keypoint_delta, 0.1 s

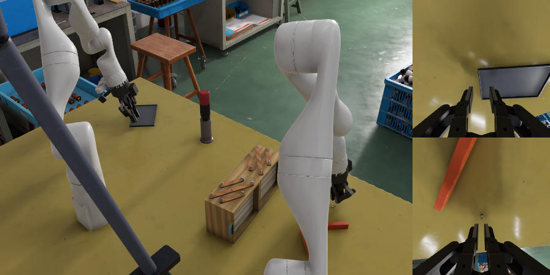R 339 892 903, 23 96 16, -58 0 82, 10. L -311 890 1361, 28 96 -2, 8 0 100, 30. Camera 945, -2 60 80, 100 4 0

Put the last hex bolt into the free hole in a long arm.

R501505502501500498502500499
